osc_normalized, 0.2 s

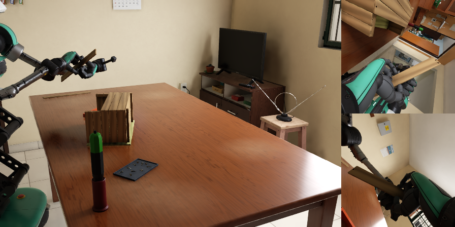R 490 13 281, 56 63 -54, -5 68 73, 16, tips 17 26 106, 17 68 107, 6 45 62, -10 43 56, -21 42 51. L 497 -9 301, -53 -63 57, -5 69 72, 21, tips 16 -22 106, 17 -71 107, 6 -45 63, -10 -43 56, -22 -42 51. Base. Camera 765 -1743 582, 10 95 -30, 99 -10 0

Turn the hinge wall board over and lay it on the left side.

[0.000, 0.000, 0.000, 0.000, 0.000, 0.000, 0.98, 0.000, 0.000, 0.000, 0.000, 0.000, 0.000, 0.000, 0.000, 0.000, 0.000, 0.000, 0.000, 0.000, 0.000, 0.000, 0.000, 0.000, 0.000, 0.000, 0.000, 0.000, 0.46, 0.000, 0.006, 0.000, 0.000, -0.006, 0.000, 0.000, 0.005, 0.034, 0.000, 0.014, 0.026, 0.000, 0.006, 0.013, 0.000, 0.000, 0.000]
